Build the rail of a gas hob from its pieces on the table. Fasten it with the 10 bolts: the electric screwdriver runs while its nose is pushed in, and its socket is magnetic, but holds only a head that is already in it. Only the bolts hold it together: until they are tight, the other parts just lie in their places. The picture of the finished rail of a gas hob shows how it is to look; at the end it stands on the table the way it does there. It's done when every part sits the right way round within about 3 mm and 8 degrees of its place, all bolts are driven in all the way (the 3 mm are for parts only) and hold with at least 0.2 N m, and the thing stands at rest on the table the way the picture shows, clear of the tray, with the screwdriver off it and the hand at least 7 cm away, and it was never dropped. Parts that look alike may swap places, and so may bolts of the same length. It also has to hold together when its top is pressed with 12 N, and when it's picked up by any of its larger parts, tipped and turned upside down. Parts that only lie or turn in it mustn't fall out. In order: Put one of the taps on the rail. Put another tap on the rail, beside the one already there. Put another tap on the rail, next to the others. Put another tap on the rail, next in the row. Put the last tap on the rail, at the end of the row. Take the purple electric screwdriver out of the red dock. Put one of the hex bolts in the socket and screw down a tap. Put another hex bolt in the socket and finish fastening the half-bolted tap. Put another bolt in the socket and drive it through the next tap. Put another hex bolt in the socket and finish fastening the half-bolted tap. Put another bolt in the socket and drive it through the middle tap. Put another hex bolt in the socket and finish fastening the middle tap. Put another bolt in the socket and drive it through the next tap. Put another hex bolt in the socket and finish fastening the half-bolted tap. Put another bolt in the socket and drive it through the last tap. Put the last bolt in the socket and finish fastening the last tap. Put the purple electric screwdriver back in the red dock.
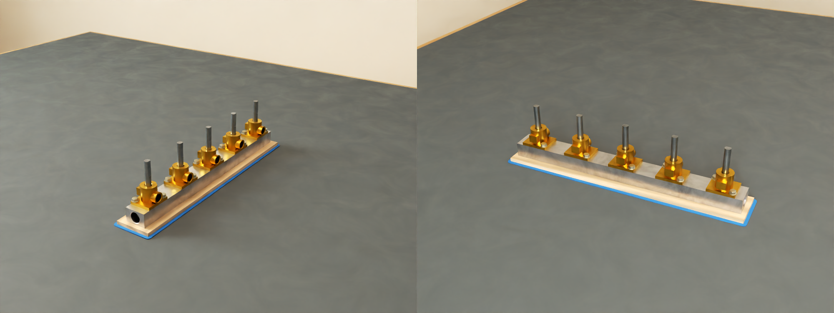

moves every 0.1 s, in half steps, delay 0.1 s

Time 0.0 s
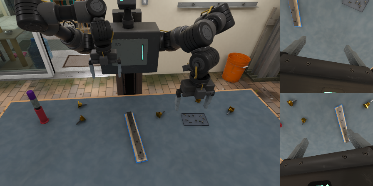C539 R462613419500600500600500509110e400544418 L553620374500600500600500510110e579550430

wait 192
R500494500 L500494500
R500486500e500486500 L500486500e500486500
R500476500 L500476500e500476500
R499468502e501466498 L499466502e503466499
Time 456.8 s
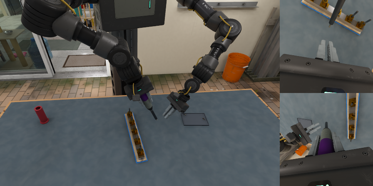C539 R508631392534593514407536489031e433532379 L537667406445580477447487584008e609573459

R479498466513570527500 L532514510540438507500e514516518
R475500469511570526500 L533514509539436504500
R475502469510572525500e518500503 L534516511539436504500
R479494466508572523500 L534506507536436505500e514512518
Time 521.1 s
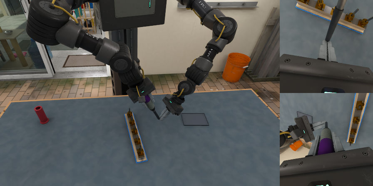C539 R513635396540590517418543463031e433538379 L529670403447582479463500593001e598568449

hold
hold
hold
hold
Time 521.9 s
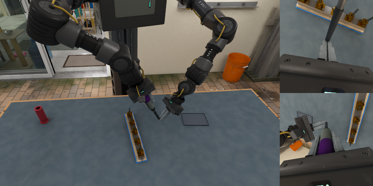C539 R513635396540590516418543463031e433538379 L529670403447582479463500593002e598568449

hold
hold
hold
hold
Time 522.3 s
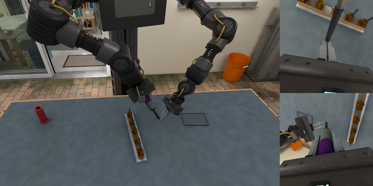C539 R513635396540590517418543463031e433538379 L529670403447582479463500593001e598568449

hold
hold
hold
hold
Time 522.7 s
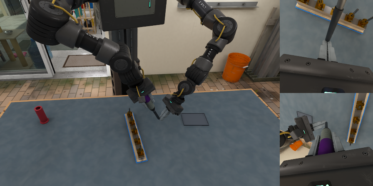C539 R513635396540590517418543463031e433538379 L529670403447582479463500593001e598568449

hold
hold
hold
hold
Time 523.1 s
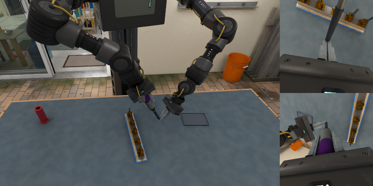C539 R513635396540590517418543463031e433538379 L529670403447582479463500593001e598568449

hold
hold
hold
hold
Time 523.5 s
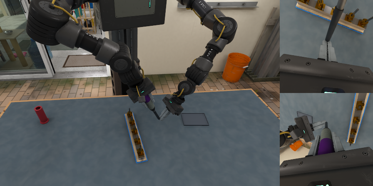C539 R513635396540590517418543463031e433538379 L529670403447582479463500593001e598568449

hold
hold
hold
hold
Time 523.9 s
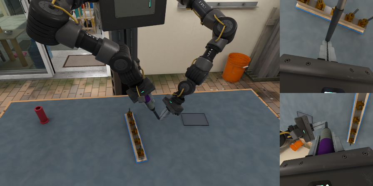C539 R512635396540590517418543463031e433539379 L529670403447582479463500593001e598568449

hold
hold
hold
hold
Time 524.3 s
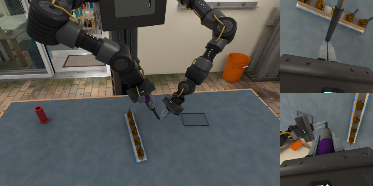C539 R513635396540590517418543463031e433538379 L529670403447582479463500593001e598568449

hold
hold
hold
hold
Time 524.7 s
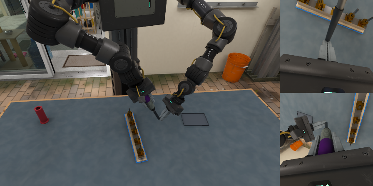C539 R513635396540590517418543463031e433538379 L529670403447582479463500593001e598568449

hold
hold
hold
hold
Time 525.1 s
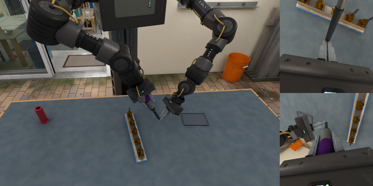C539 R513635396540590517418543463031e433538379 L529670403447582479463500593001e598568449

hold
hold
hold
hold
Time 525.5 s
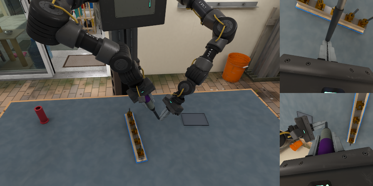C539 R513635396540590517418543463031e433538379 L529670403447582479463500593001e598568449

hold
hold
hold
hold
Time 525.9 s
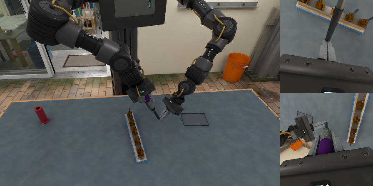C539 R513635396540590516418543463031e433538379 L529670403447582479463500593001e598568449

hold
hold
hold
hold
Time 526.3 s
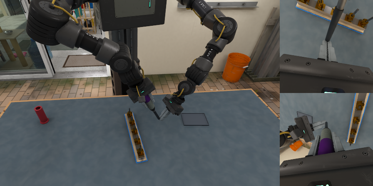C539 R513635396540590517418543463031e433538379 L529670403447582479463500593001e598568449

hold
hold
hold
hold
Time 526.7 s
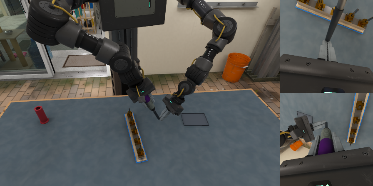C539 R513635396540590517418543463031e433538379 L529670403447582479463500593001e598568449

hold
hold
hold
hold
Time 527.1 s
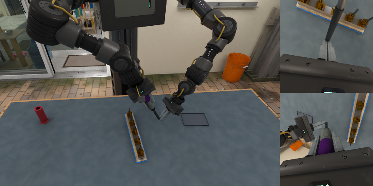C539 R513635396540590517418543463031e433538379 L529670403447582479463500593001e598568449

hold
hold
hold
hold
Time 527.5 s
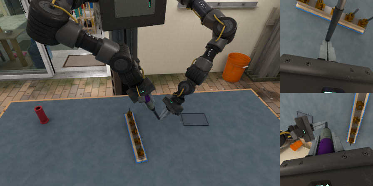C539 R513635396540590517418543463031e433538379 L529670403447582479463500593001e598568449

hold
hold
hold
hold
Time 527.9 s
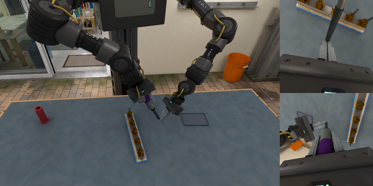C539 R513635396540590517418543463031e433538379 L529670403447582479463500593001e598568449

hold
hold
hold
hold
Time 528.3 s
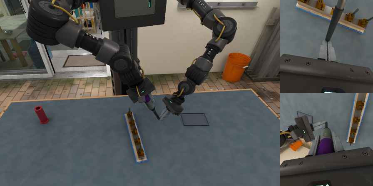C539 R513635396540590517418543463031e433538379 L529670403447582479463500593001e598568449

hold
hold
hold
hold
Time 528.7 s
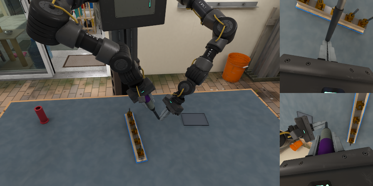C539 R513635396540590516418543463031e433538379 L529670403447582479463500593001e598568449

hold
hold
hold
hold
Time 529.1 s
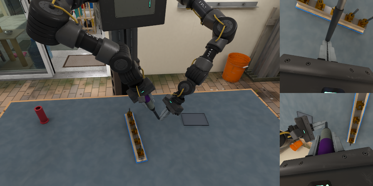C539 R513635396540590517418543463031e433538379 L529670403447582479463500593001e598568449

hold
hold
hold
hold
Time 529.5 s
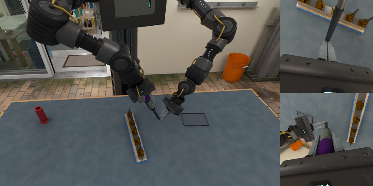C539 R513635396540590517418543463031e433538379 L529670403447582479463500593001e598568449

hold
hold
hold
hold
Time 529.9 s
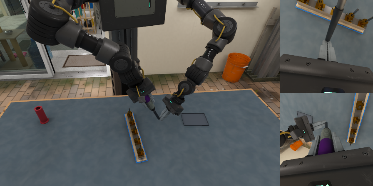C539 R513635396540590517418543463031e433538379 L529670403447582479463500593001e598568449

hold
hold
hold
hold
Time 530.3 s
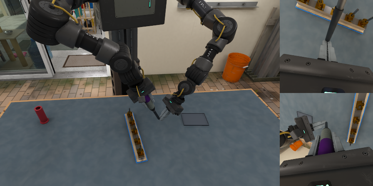C539 R513635396540590517418543463031e433538379 L529670403447582479463500593001e598568449

hold
hold
hold
hold
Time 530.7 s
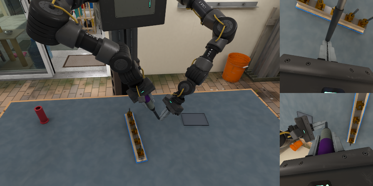C539 R513635396540590517418543463031e433538379 L529670403447582479463500593001e598568449

hold
hold
hold
hold
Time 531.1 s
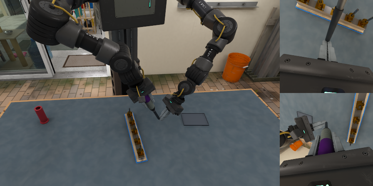C539 R513635396540590516418543463031e433538379 L529670403447582479463500593001e598568449

hold
hold
hold
hold
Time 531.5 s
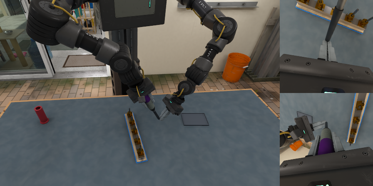C539 R513635396540590517418543463031e433538379 L529670403447582479463500593001e598568449

hold
hold
hold
hold
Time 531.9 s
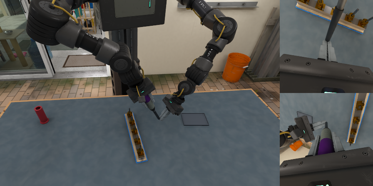C539 R513635396540590517418543463031e433538379 L529670403447582479463500593001e598568449

hold
hold
hold
hold
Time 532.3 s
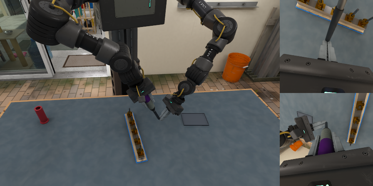C539 R513635396540590517418543463031e433538379 L529670403447582479463500593001e598568449

hold
hold
hold
hold
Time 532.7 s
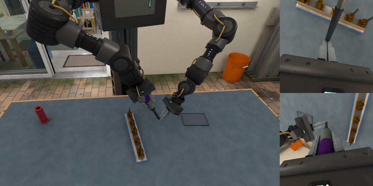C539 R513635396540590517418543463031e433538379 L529670403447582479463500593001e598568449

hold
hold
hold
hold
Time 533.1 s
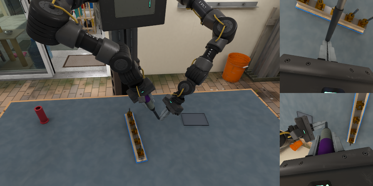C539 R513635396540590517418543463031e433538379 L529670403447582479463500593001e598568449

hold
hold
hold
hold
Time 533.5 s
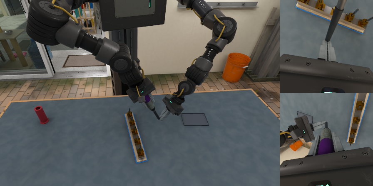C539 R513635396540590517418543463031e433538379 L529670403447582479463500593001e598568449

hold
hold
hold
hold
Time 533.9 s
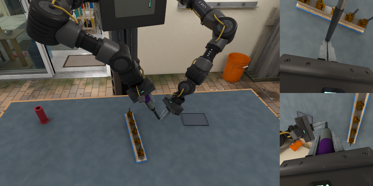C539 R513635396540590517418543463031e433538379 L529670403447582479463500593001e598568449

hold
hold
hold
hold
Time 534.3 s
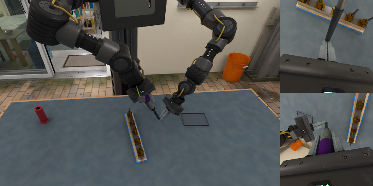C539 R513635396540590517418543463031e433538379 L529670403447582479463500593001e598568449

hold
hold
hold
L500502500500500500514
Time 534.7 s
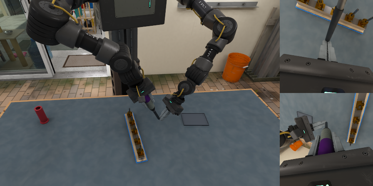C539 R513635396540590517418543463031e433538379 L529670403447582479463500593001e598568449

hold
hold
hold
L499498502
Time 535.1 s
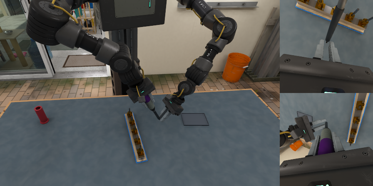C539 R513635396540590517418543463031e433538379 L529670403447582479463500593015e598568449

R494486498 L505494504
R488474493502504501500 L513488505
R485474479505520508500 L521482508
R483486468511538515500 L522480509
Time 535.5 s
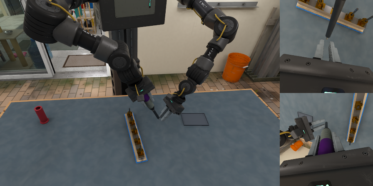C539 R511632395540590517417543465031e431537379 L530669404447582479463500593015e599567449

R485494456515554523500e513484499 L519482507
R484498453517560524500 L515488506e516488504
R485498449516562525500 L507492503
R485496449512564524500
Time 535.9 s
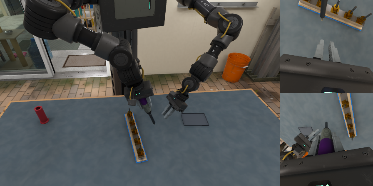C539 R508631385530595513405529508031e433533379 L534665405447582479463500593015e604564450

R482500452510564523500
R483498449508566523500 L499500502
R485498449508566523500
R487500450507566522500
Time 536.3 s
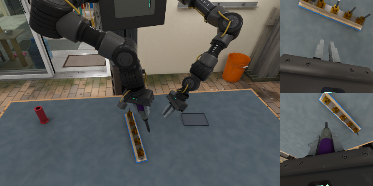C539 R505632376520598509412514546031e437533379 L534665405447582479463500593015e603564450

R485498449503566520500
R485498449501566520500
R485498449499566519500
R486500454498564516500
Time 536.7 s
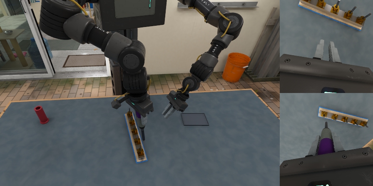C539 R502632366509600504440502580031e442535379 L534666405447582479463500593015e603564450

R487512461497556514500
R491524469496546511500
R496538483497528507500e529526509
R500546496499512504500
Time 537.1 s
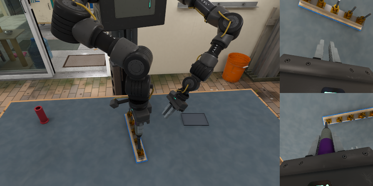C539 R500636358500600501474499597031e450539381 L534666405447582479463500593015e603564450

R501540503
R500532504
R501514503
hold
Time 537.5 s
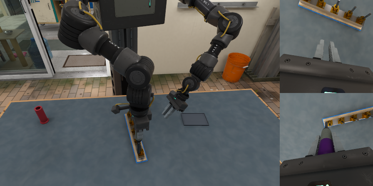C539 R500643359500600501475499597031e452544382 L534666405447582479463500593015e603564450

hold
hold
hold
hold
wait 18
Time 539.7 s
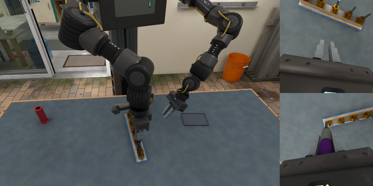C539 R500643359500600500475500597031e452544382 L534666405447582479463500593015e603564450

hold
hold
hold
hold
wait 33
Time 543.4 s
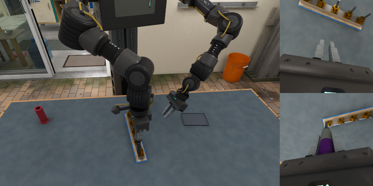C539 R500643359500600500475500597031e452544382 L534666405447582479463500593015e603564450

hold
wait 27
R500498500
R500504500
R499510502
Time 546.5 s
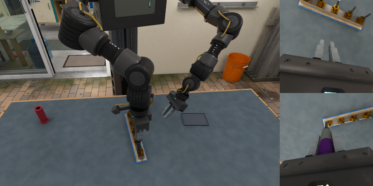C539 R500643359500600500475500597031e452544382 L534666405447582479463500593015e603564450

R499512504
R501510503
R504506501
hold
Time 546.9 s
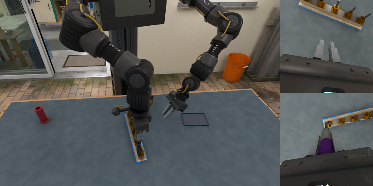C539 R500645359500600500475500597031e453546383 L534666405447582479463500593015e603564450

R503500503
R499500504
R497500503
R494498498501502498500
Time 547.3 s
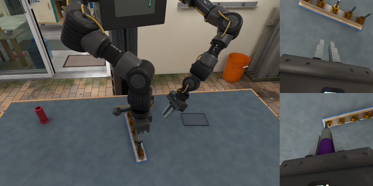C539 R500646359500600500475500597031e453546383 L534666405447582479463500593015e603564450

R499496497
R503496497
R506498502
R502498507
